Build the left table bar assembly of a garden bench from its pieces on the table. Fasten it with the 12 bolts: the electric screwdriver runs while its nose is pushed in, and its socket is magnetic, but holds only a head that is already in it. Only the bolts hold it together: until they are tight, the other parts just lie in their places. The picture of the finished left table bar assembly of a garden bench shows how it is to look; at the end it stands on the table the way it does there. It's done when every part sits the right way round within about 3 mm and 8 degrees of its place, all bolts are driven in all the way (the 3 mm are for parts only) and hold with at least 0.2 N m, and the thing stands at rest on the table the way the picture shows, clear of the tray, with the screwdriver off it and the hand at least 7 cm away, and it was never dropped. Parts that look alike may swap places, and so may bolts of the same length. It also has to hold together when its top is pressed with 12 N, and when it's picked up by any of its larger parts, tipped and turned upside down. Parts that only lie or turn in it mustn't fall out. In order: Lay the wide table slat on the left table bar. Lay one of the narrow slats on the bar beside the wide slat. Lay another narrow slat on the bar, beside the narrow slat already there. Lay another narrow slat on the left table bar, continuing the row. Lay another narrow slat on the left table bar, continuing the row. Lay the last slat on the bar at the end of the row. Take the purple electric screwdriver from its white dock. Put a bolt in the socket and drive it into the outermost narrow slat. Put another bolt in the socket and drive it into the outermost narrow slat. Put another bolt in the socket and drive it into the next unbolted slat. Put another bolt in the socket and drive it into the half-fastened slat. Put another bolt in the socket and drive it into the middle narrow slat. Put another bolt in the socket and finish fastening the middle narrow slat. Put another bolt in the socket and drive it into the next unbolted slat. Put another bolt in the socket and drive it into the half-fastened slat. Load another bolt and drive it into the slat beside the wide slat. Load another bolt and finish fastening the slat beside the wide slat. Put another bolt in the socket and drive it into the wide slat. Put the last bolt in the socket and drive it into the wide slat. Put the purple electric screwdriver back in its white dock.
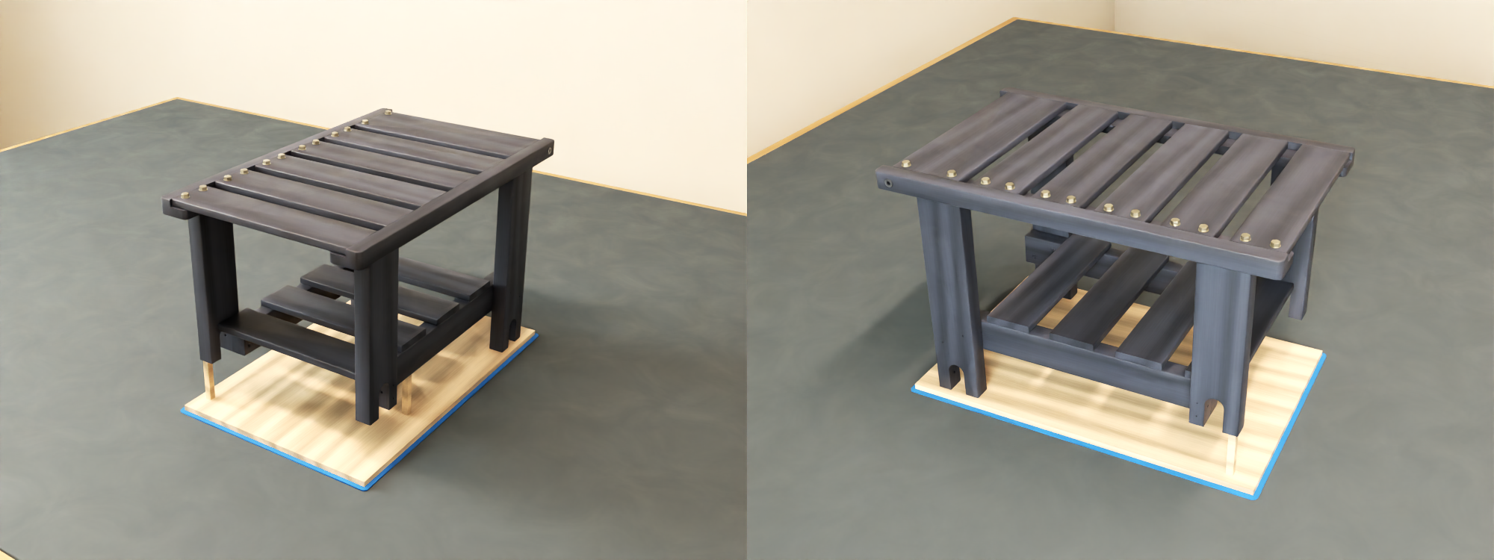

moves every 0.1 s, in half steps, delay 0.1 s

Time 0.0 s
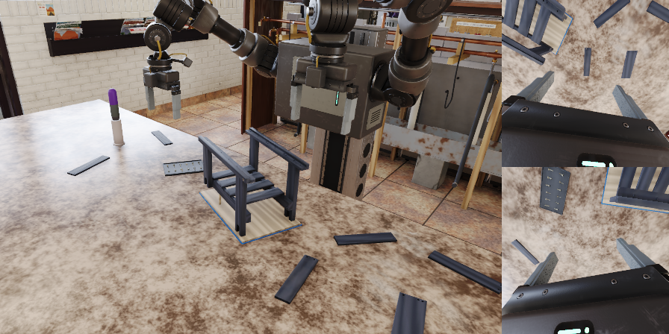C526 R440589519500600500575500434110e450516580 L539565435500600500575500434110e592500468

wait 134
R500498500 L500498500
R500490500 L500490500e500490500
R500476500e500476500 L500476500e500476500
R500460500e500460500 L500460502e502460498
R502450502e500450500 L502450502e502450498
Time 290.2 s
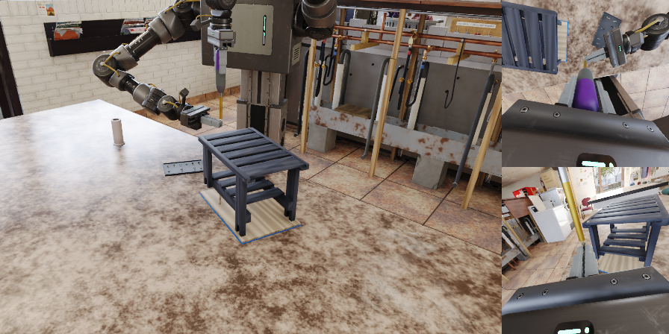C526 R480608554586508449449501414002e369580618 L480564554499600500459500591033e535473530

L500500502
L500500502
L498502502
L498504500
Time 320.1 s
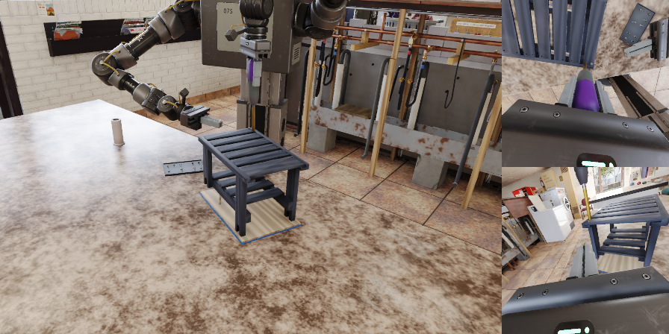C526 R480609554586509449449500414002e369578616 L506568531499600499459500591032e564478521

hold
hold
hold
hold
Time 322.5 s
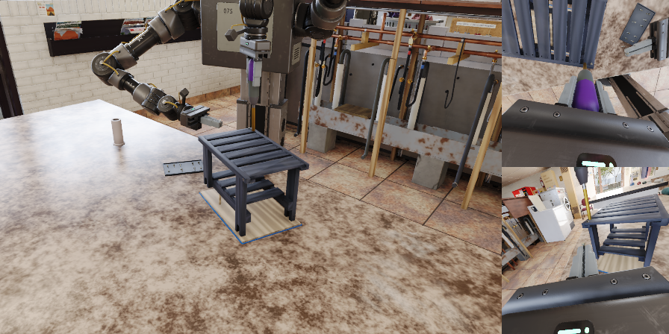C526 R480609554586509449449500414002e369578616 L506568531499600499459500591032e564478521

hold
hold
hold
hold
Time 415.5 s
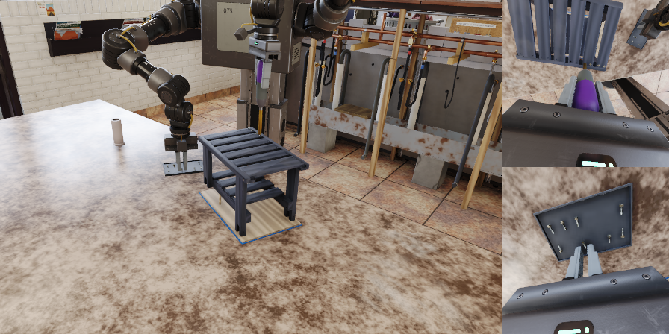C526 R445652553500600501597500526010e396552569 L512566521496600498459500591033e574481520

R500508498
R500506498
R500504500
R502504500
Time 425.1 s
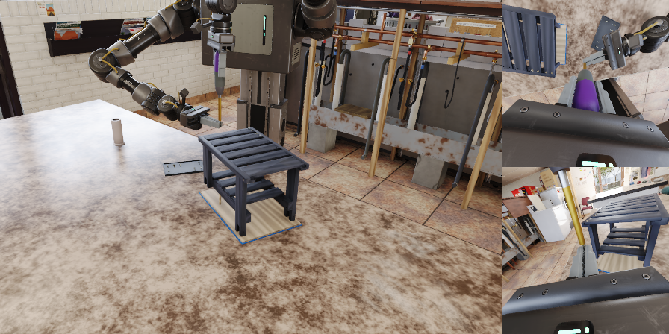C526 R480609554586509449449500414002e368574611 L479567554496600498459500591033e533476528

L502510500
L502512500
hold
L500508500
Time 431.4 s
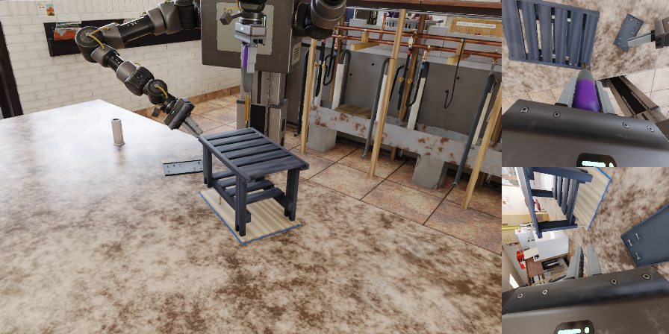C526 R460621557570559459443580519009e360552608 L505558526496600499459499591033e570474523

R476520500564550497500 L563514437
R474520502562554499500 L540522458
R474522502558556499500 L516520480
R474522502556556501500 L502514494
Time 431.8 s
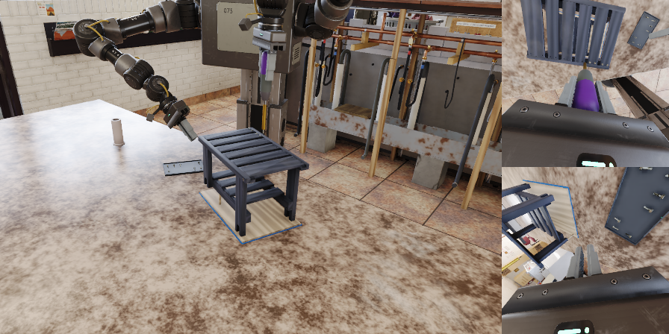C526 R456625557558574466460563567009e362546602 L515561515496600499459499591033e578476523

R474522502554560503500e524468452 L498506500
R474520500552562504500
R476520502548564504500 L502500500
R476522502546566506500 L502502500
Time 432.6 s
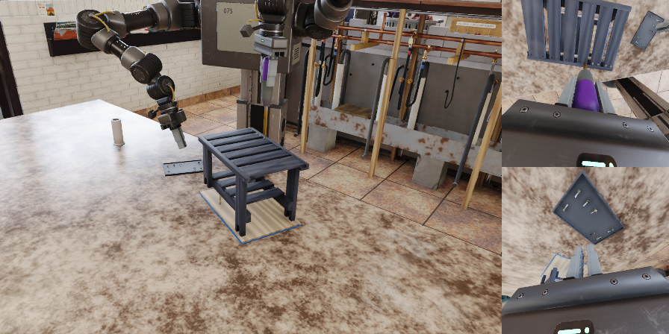C526 R445634558529594483537505593009e373538584 L515563514496600499459500591033e577477523

R478526500532572514500e544496456
R476530500528574516500 L500502500
R476532500526574518500 L498504502
R480536504522570520500 L500506502
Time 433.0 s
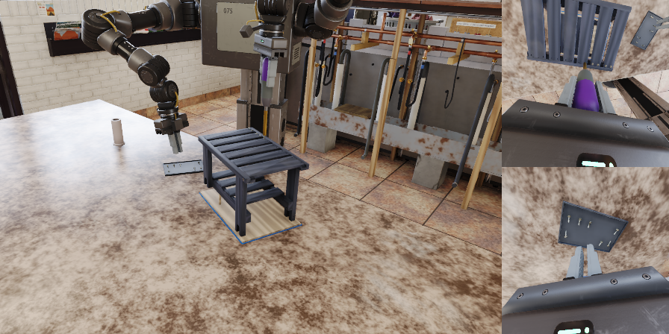C526 R440639558513599492577495564009e381539576 L515564514496600499459500591033e577477522

R484534504518564520500e548518464 L500504502
R492530504510544514500
R496524502504526508500
R498514502502512504500
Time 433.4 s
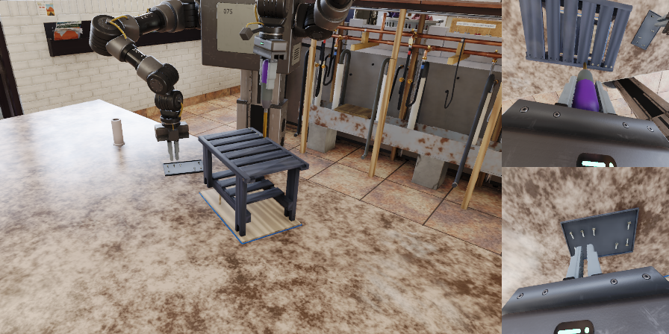C526 R438646558501600500595499530009e388543572 L515565514496600499459500591033e577478522

L500498502
hold
hold
hold
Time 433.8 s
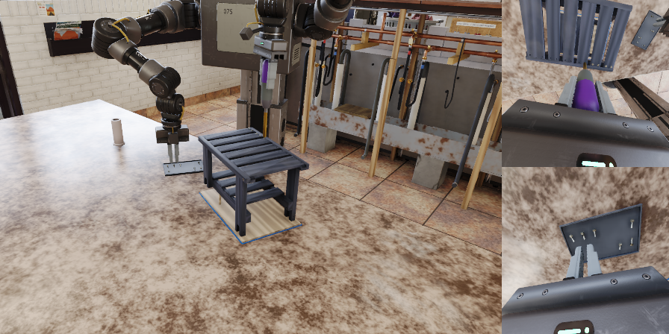C526 R437647558500600500596500527009e389543571 L515565514496600498459500591033e577478522

hold
R500498500
hold
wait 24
R500506504500498500500 L500500502
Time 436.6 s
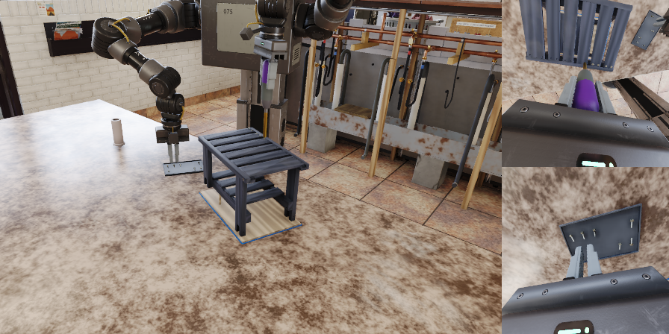C526 R437647558500600500596500527009e389543571 L515565514496600499459500591033e577478522

R498516508500494500500 L500504500
R498522512500492500500 L498510500
R496524512500492500500 L498512500
R496520508 L498514500
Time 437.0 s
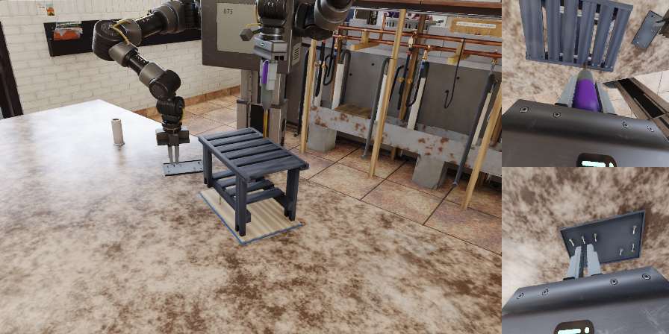C526 R437650560500600500595500531009e388546572 L515566514497600498459500591033e577478522

R496516506 L498512500
R498510502
R500508500
R500508498 L500510500
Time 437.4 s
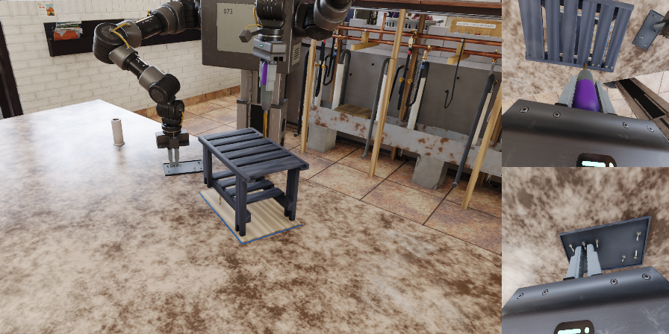C526 R437653561500600500595500532009e388548573 L515566514497600498459501591033e576479521

R500506498
R500504500
R500504500500500500491 L500512498
hold
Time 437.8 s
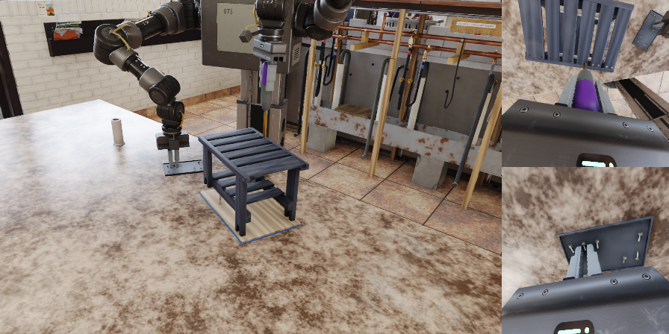C526 R437654561500600500595500532005e388549573 L515567514497600498459500591033e576479521

hold
hold
hold
hold
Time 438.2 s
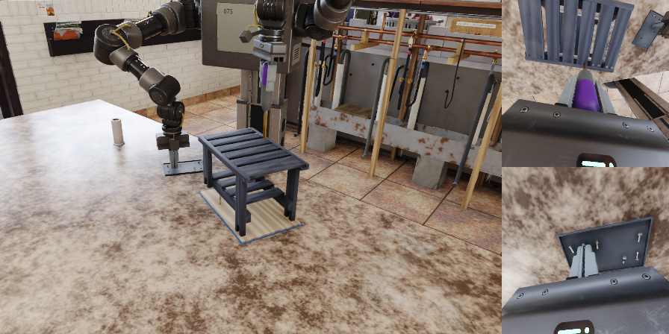C526 R437654561500600500595500532002e388549573 L515567514497600498459500591033e576479521

hold
hold
hold
R500496498500496498500
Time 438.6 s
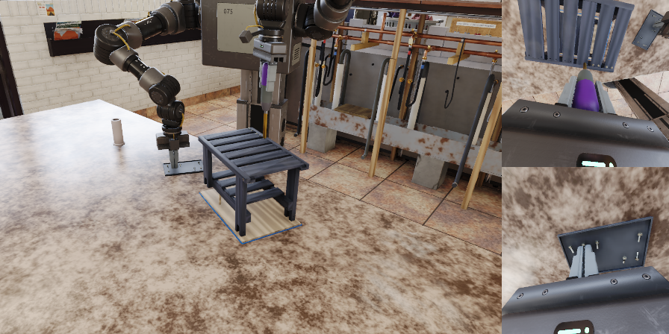C526 R437654561500600500595500532002e388549573 L515567514497600498459500591033e576479521

R500486498498490496500 L500510498
R506474498494476492500e482474506
R512464496488456486500
R518460496484438482500 L500510500
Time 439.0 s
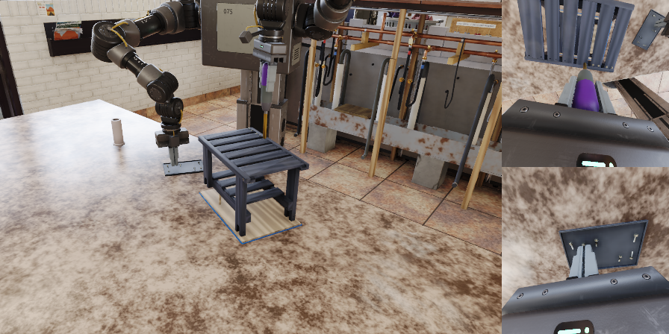C526 R438649561505600497588497547002e385545574 L515567514497600499459500591033e576479521

R522460496480430482500
R526462496476428482500
R528468496472430484500e462486534
R528470494470430484500 L500510500
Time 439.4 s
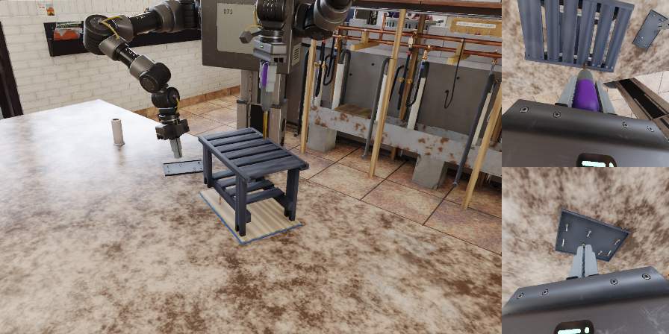C526 R443642560521597487556499583002e377541581 L515567514497600498459500591033e576479521

R528470496466428486500
R526472496464430488500 L500512500
R526472498460432490500
R526474496458434492500
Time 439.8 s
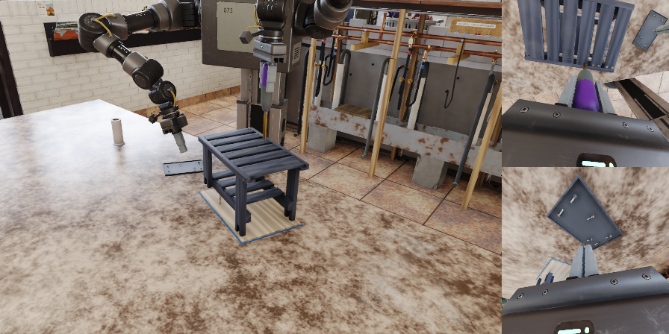C526 R448636560537590478512518598002e370542589 L515567514497600498459500591033e576479521

R526474496454436494500e468514544
R526474496452436494500
R526474498450438496500
R524474498446440497500
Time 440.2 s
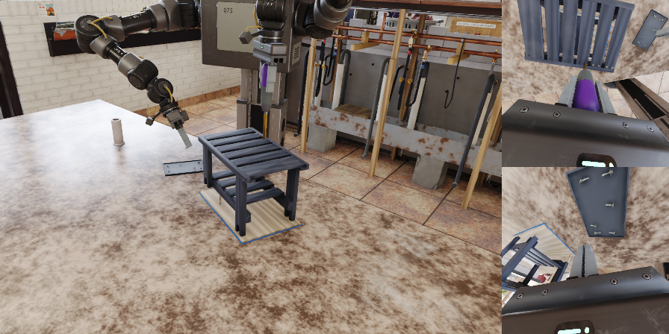C526 R453632559549582471477544587002e366544595 L515567514497600498459500591033e576479521

R524474498444444499500
R524476498442446499500e482524538
R526474498440448501500 L500512498
R524474498436452501500
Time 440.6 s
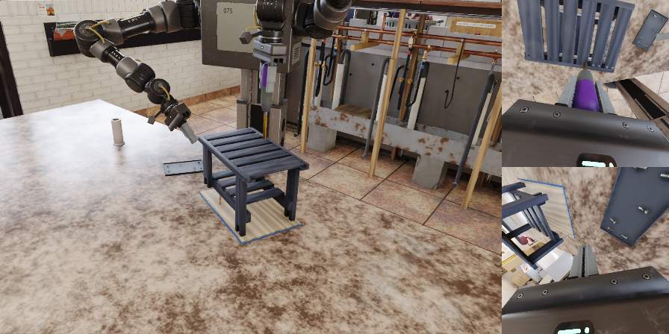C526 R458626559564567463448573543002e361550604 L515568514497600498459500591033e576479521

R524472498436454503500 L500512500
R524474496434458505500
R526474494432460505500e500526518
R528476496430462507500 L500510498
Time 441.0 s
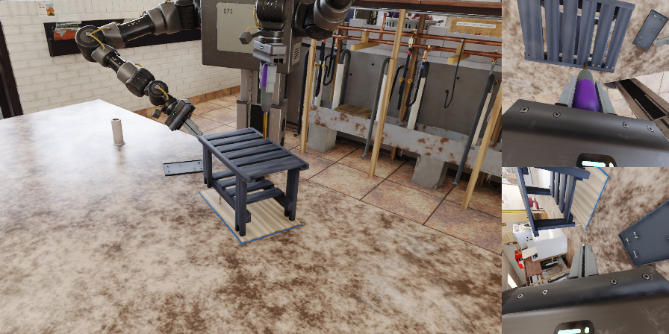C526 R463620558573552456439579492002e360556610 L515568514497600498459501591033e576479521

R528472496428464507500
R530470494428470509500
R530472494428474509500
R534472494426476509500e514536500
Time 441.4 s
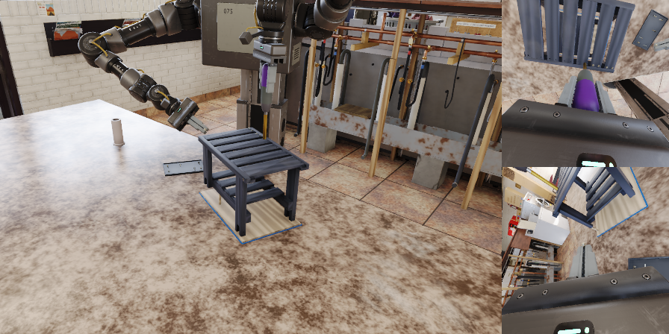C526 R469615557581534452442558443002e361562613 L515568514497600498459500591033e576479521

R534472492424480509500
R536476490426482511500
R540478486428486511500
R536486486442492507500e528532482
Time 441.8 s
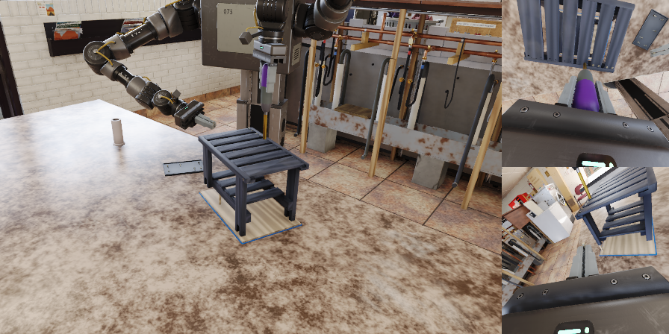C526 R476610556585516450448517417002e365569611 L515568514497600498459500591033e576480521

R530494486460496506500
R518498490480498504500
hold
hold
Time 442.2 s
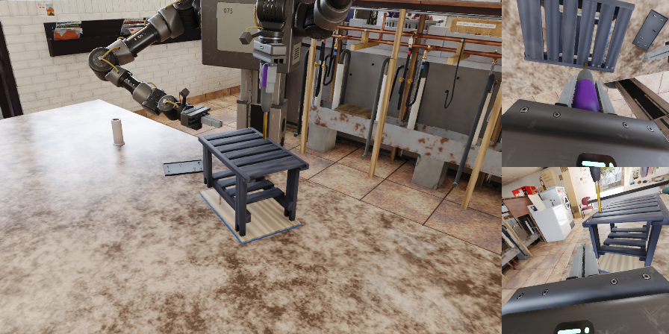C526 R480609554586509449449500414002e369572608 L515568514497600498459500591033e576479521

hold
hold
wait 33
L500506500
L500498500
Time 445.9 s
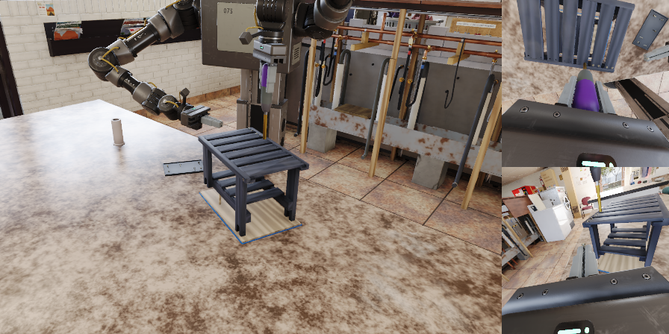C526 R480609554586509449449500414002e369572608 L515568514497600498459500591033e576479521

L500486500
L500476500
L498470504
L492466510
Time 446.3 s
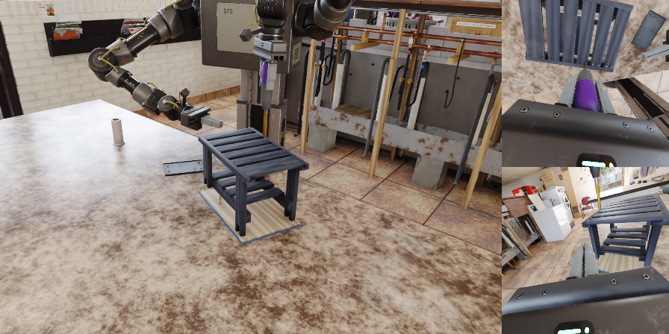C526 R480609553586509449449500414002e369572608 L515564514496600499459500591033e577477522

L474470530
L454474552e458472514
L437482569
L427490577
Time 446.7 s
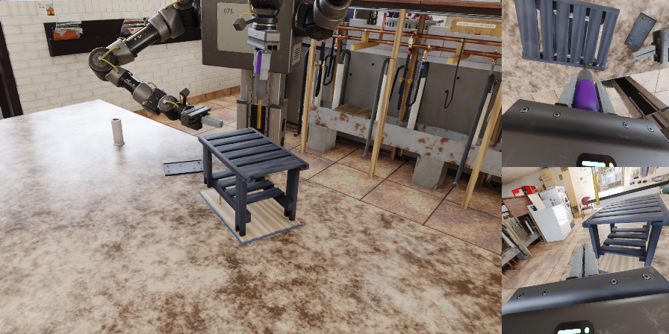C526 R480609554586509449449500414002e369572608 L507559523496600498459500591033e570473525

L425496581
L429498581
L431500581e416486517
L429504579
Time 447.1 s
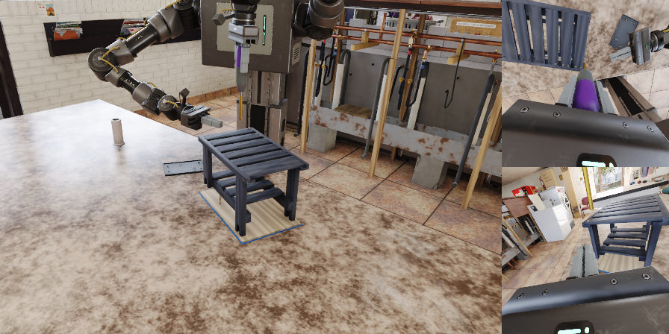C526 R480609554586509449449500414002e369572608 L493559539496600498459500591033e554470527

L431510575
L437514569
L454520552
L474524528
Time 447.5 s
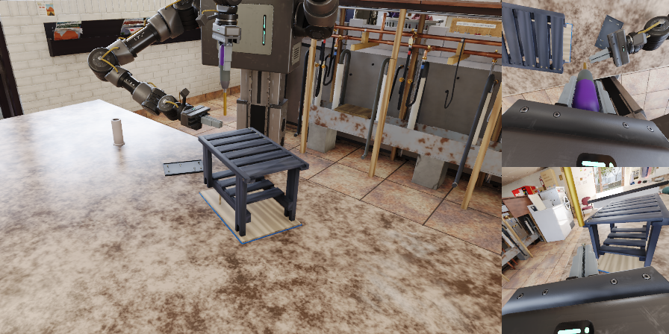C526 R480609554586509449449500414002e369572608 L481562553497600498459500591033e538470531

L490520510
L500512502
L502504500
L500502500
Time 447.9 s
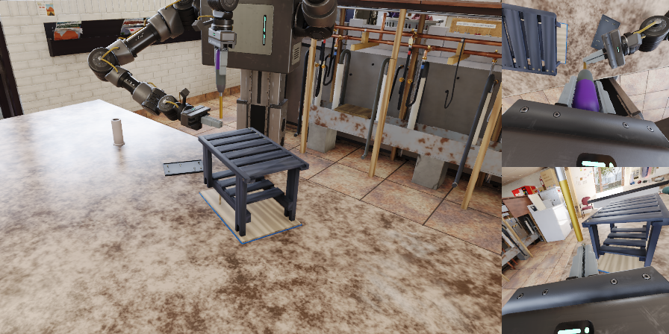C526 R480609554586509449449500414002e369572608 L480565554496600499459500591033e535473530

L498502500
L500504500
hold
L500502500
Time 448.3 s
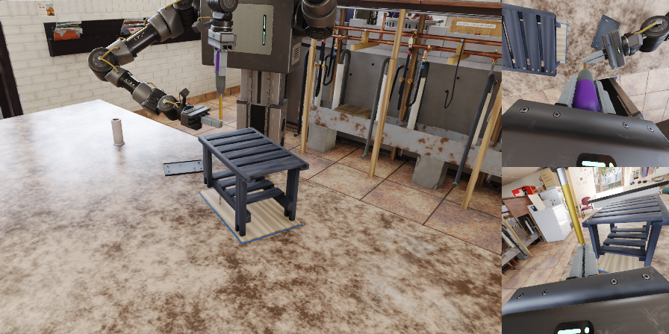C526 R480609554586509449449500414002e369572608 L480566554496600499459500591033e535473530

L500502500
L500502502
L500504502
R500498500 L500504500e496498504
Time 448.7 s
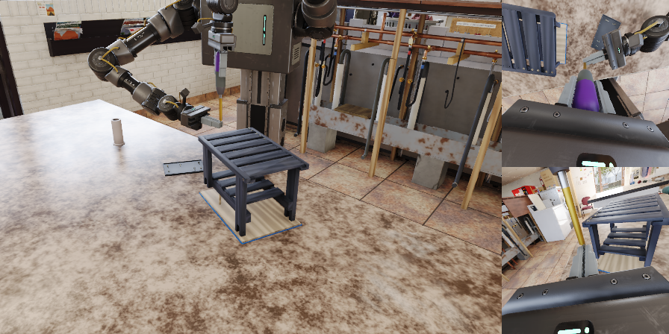C526 R480609554586510449449500414002e369572608 L479567554496600499459500591033e534474530

L500508500
R500494500498500498500 L500508500
L500510500
L500510500
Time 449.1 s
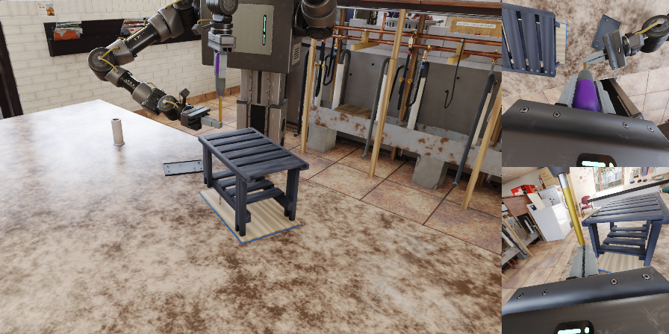C526 R480609554586510449449500414002e369572608 L479568554497600499459500591033e534474530

L500510500
R502496500 L500508502
L500504502
L500500502
